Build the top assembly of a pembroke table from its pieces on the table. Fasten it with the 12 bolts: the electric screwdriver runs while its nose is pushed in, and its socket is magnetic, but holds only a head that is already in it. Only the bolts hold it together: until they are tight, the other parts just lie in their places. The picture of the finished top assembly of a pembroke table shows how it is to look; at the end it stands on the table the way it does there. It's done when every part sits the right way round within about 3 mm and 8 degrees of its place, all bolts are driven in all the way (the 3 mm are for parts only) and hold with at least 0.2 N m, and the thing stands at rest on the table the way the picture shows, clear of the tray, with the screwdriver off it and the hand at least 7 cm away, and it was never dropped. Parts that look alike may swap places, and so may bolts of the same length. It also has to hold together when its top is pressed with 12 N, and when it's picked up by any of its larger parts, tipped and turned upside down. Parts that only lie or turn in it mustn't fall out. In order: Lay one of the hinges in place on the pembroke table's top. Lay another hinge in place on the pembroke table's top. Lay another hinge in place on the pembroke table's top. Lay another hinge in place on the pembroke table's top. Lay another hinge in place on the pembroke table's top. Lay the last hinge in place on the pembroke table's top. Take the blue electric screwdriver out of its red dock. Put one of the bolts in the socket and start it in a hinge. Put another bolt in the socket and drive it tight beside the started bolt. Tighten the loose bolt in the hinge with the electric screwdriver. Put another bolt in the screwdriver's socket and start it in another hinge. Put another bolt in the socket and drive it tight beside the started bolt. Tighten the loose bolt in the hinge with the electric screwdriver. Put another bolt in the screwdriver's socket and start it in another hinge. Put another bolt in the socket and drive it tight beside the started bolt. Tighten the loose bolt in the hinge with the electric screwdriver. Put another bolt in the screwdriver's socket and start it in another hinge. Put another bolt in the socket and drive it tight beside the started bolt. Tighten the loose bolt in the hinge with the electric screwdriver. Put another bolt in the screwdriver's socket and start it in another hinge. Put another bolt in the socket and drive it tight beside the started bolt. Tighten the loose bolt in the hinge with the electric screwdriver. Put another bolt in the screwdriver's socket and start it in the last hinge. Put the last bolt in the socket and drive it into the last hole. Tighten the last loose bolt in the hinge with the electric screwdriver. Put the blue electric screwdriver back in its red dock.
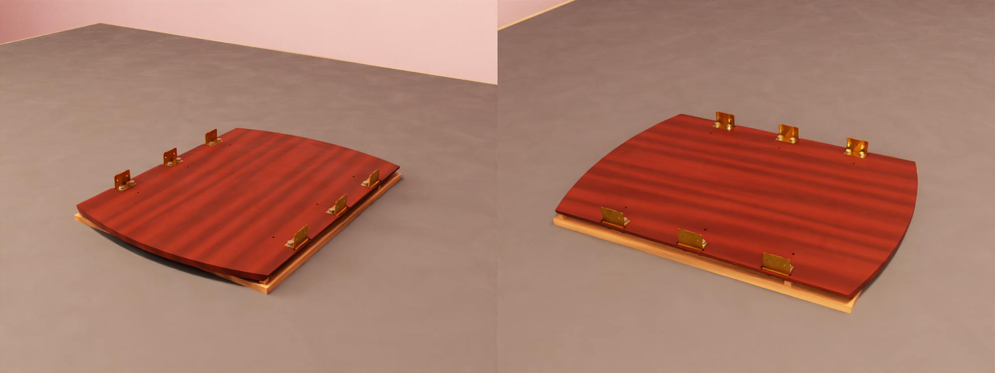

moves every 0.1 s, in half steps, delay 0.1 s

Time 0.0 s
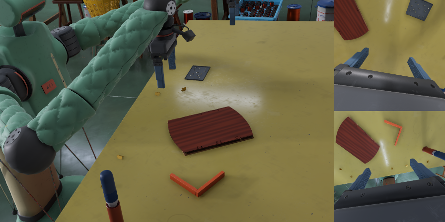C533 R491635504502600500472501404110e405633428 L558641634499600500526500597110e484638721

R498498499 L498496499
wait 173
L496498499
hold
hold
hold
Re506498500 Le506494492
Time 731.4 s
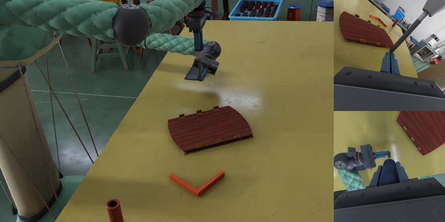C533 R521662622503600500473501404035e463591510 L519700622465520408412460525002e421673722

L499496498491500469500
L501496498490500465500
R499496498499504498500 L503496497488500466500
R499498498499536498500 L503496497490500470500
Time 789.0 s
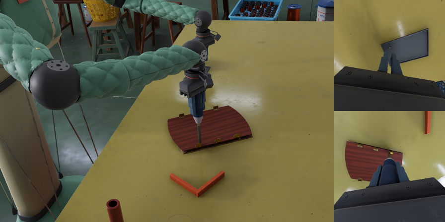C533 R513685532504600496424500434035e424602446 L530715695500600499423500436009e421639758

R498510499 L503534495500496500500
L503530497
L501522498
R498506499500500500500 L498516499
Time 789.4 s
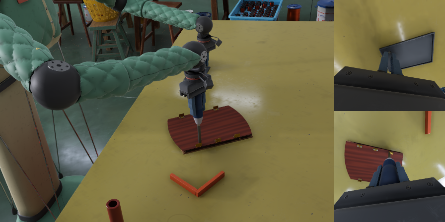C533 R513686532503600495425500434035e424602446 L531722694500600499424499435009e421643755

L498508499
L498502499500498500491
R496502499
R498498499
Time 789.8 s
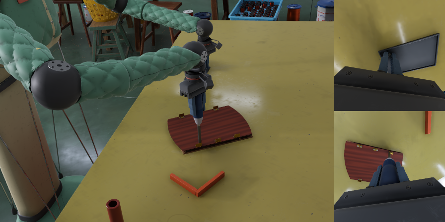C533 R513686532503600495425499434035e425602446 L531726694500600499425499434009e421645754

R498494499 L498496501
R498494499
R496494499
hold
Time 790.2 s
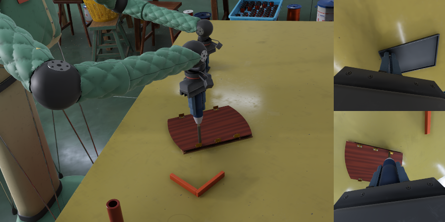C533 R513685532503600495425499434035e425602446 L531726694500600499425499434006e421645754

L496492499501502498500
L496486499501506498500
L495484497500524500500
L493486496500550500500
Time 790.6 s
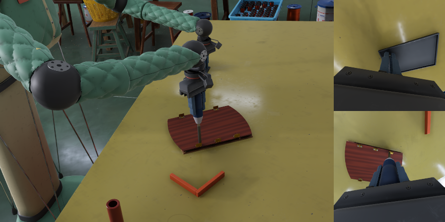C533 R513685532504600495425500434035e424602446 L531725694501600499423500436006e421644755

R498496499 L491490496500570500500
L488494495500578500500
L491498496500566500500e519486501
L493504496498544501500
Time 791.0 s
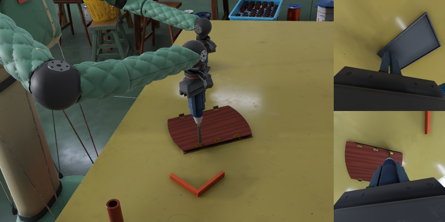C533 R513685532504600495425500434035e424602446 L529723693500600499403500476006e422639757

L495506497498524501500
L496508499500510500515
L498504501502502499504
hold
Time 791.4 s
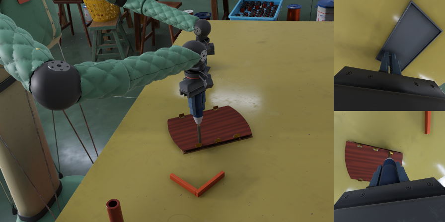C533 R513685532503600495425500434035e424602446 L528725692500600499400500498009e423637758

L498496499
hold
L498490499500502500500
L498482501500506500500
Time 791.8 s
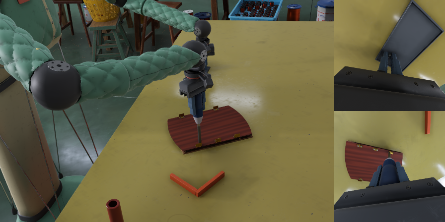C533 R513685532504600495425500434035e424602446 L528726692500600499400500498010e423638758

L499470502500518500500
L501462504500534500500
L503458503500546500500
L504458505500554500500
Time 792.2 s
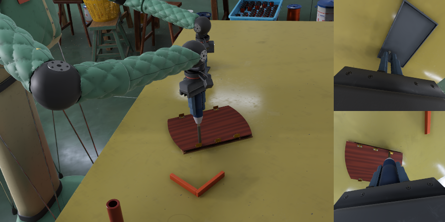C533 R513685532504600495425500434035e424602446 L528721693499600499401499512010e424634760

L502466506500550500500
L501478504500536500500
L501486502500520500500
hold
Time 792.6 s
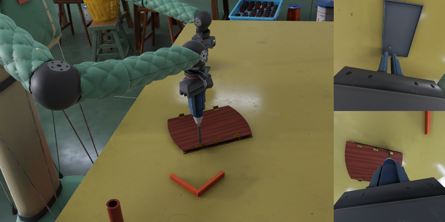C533 R513685532504600495425500434035e424602446 L529714694499600499411499545010e425629762

hold
hold
hold
hold
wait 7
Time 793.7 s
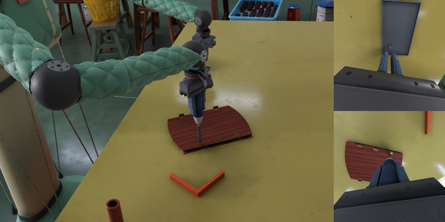C533 R513685532504600495425500434035e424602446 L529714694499600499412499548010e425629762

hold
hold
hold
hold
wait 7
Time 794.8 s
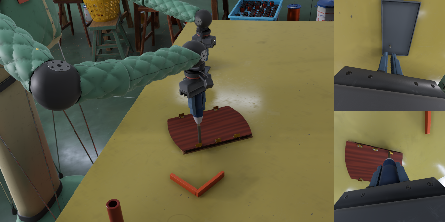C533 R513685532504600495425500434035e424602446 L529714694499600499412499548010e425629762

hold
hold
hold
hold
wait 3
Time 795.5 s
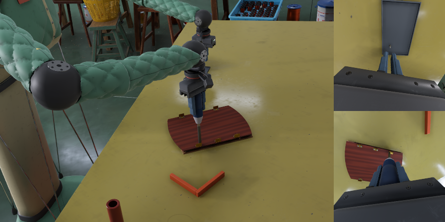C533 R513685532504600495425500434035e424602446 L529714694499600499412499548010e425629762

hold
hold
hold
hold
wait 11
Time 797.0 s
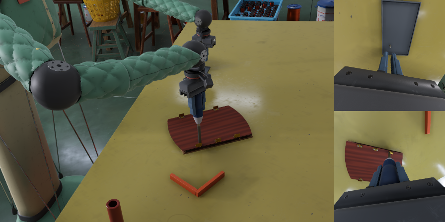C533 R513685532504600495425500434035e424602446 L529714694499600499412499548010e425629762

hold
hold
hold
hold
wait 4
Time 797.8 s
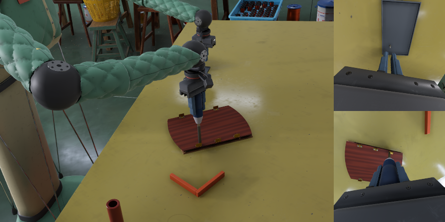C533 R513685532504600495425500434035e424602446 L529714694499600499412499548010e425629762

hold
hold
hold
hold
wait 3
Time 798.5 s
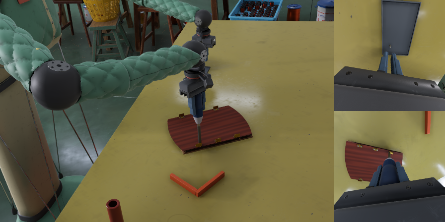C533 R513685532504600495425500434035e424602446 L529714694499600499412499548010e425629762

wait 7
R498498499
R496500501498500499500
R494500510491500496500 L498502499500496500500
R491500521482500495500 L496508499500486500500
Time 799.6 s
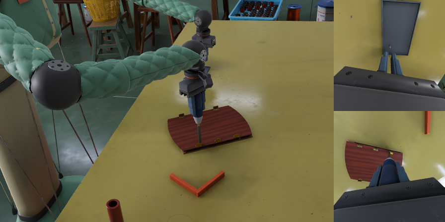C533 R512685532504600494424499435035e425602446 L529714694499600499412499548010e425629762

R491502527476500494500 L496520499499472498500
R490504530475500492500 L494530502499460498500
R489504528478500494500 L494536500500458500500e502530479
R490504525479500493500 L494532500500466500500
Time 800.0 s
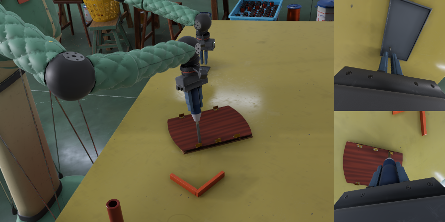C533 R511686539509597476424491435035e432600453 L529720695500600499404500527010e424632761

R490506524480500495500 L496524499500480500500
R491504521482500495500 L496516499500492500500
R492500515489500497500 L498508499
R494494508
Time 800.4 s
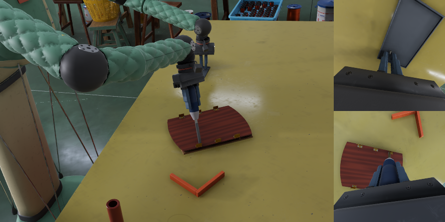C533 R509687544513591462424484437035e438600461 L529725695499600499401499514010e424635759

L498498499
R496492501
hold
hold
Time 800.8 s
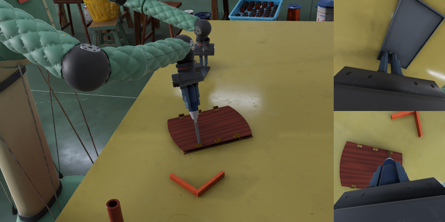C533 R509687544512591462424484437035e439600462 L529726694499600499401500514010e424635759

hold
hold
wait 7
L498496499500500500490
hold
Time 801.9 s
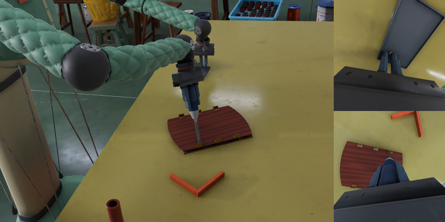C533 R509687544513591462424484437035e439600462 L529726695499600499401499514010e424635759

hold
hold
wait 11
R498494501 L498494499
R497488503 L498488499
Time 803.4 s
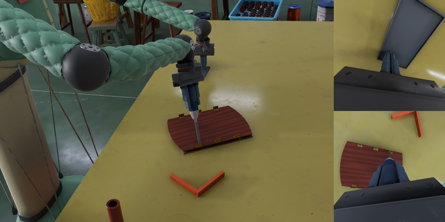C533 R509687544513591462424484437035e439600462 L529726694499600499401499514002e424635759

R496478509500498500500 L496478493498500501500
R499468525502496501500 L494468479490498503500
R502460543505494503500 L493458460479496508500
R505452563506488507500 L490452434466494513500
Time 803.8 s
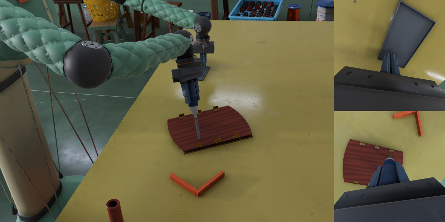C533 R509683549513592463425484436035e440598463 L528721691497600494401498513002e423635760

R507450577508484508500 L486450413455494519500
R511452592511482509500 L483454393446492523500
R513454598513480511500 L482458383441492527500
R514456602513478511500 L482464376437492528500
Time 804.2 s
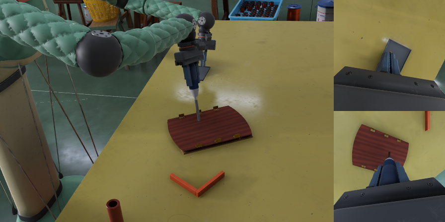C533 R512674566510595471434484426035e447595472 L525711672485591461401488510002e424639756

R514458602515478508500 L482470374436492530500
R514462602515478508500 L482480376438492532500
R514464604515476508500 L483486380440494531500
R515468606516476506500 L483490386442496529500
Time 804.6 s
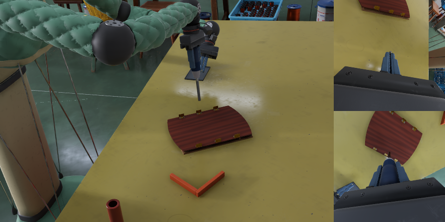C533 R516666588507598482449488415035e454594485 L523706646471559425405472514002e424655743

R514472604516478506500 L484492397449496525500
R514474602516478506500 L486494411460496521500
R511480592514478505500 L488492435473498514500
R509490576511482503500e515522569 L491492459486498508500
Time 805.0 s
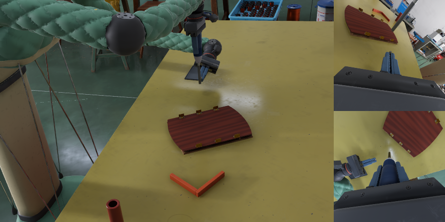C533 R520661611504600494464496407035e460594500 L520704626465525410411462523002e422670725

R508498558509488502500 L491494475495500504500
R503502532506494500500 L495494489498500501500
R500502515502496499500
hold
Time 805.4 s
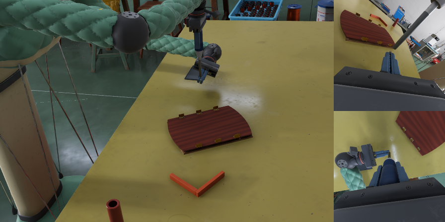C533 R521662622503600500472501404035e462597510 L519703621465520408412461525002e422674720

R498496499 L498498499
hold
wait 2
R498494499502500499500
hold
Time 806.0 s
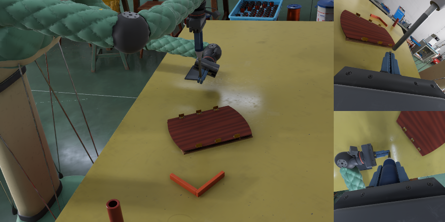C533 R521662622503600500473500404035e462597510 L519704621465520408412461525002e422674720

hold
hold
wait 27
L498494499
L498488501
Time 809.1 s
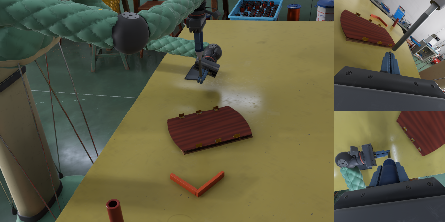C533 R522662622503600500473501404035e462597510 L519703621465520408412461525002e422674720

L499484502
L498484501
L496486499
L494488500
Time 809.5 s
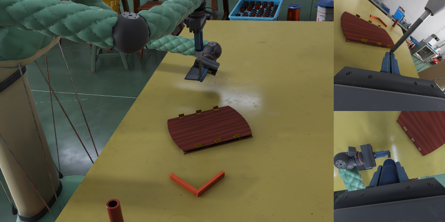C533 R522662622503600500473501404035e462597510 L519701622465520408412461525002e422673721

L494492502
L494494500
L494494500498500494500
L498496499494500479500
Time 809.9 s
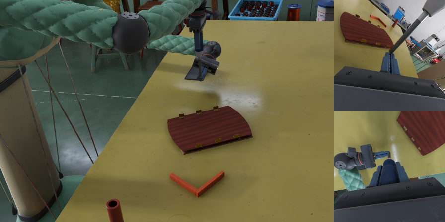C533 R521662622502600501473501404035e462598510 L519700622466520408411461525002e421673722

L501496498490500465500
L501496498488500464500
R498498499499486498500 L501496498489500468500
R498498501499450498500 L503496497492502471500
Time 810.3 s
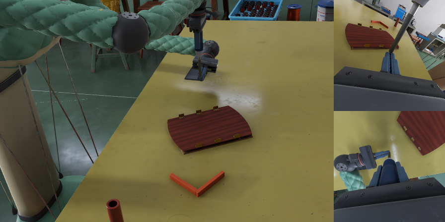C533 R521662622502600501474501404035e462597510 L519701622471521407405484526002e418675722

R498496501499418498500 L504494499494502477500
R498496501501404498500 L501494498494500487500
R498498499502432499500
R498498499500506500500 L498494499
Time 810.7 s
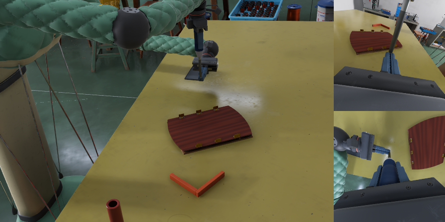C533 R522662623502600502530501405035e462594510 L520701621473521406404498527002e417676720

R498498499500572500500
R498498499500602500500e495532514
R498498499502604499500
R497498497499602498500
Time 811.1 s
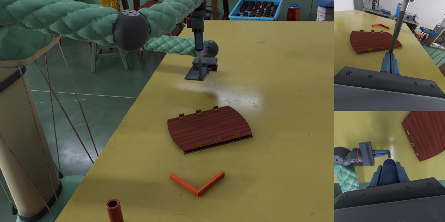C533 R522662622503600500481501402035e462596511 L520700622473521406404498527001e417676720

R497496497500600500500
R498494499500598500500
R498494499499578498500
R496494499499520498500
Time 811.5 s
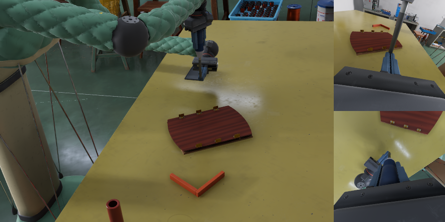C533 R521662622502600498420501439035e461600511 L520700622473521406404498527002e417676720

R498496499500476500500
R498496499500478500500
hold
hold
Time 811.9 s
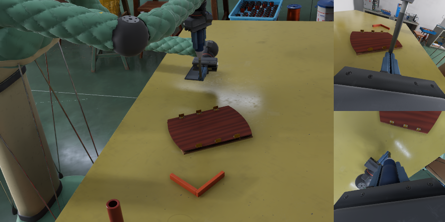C533 R521663622502600498424501435035e461600511 L520701622473521406404498527002e417676720

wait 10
L498498499500500500514
L498498499500500500508
hold
hold
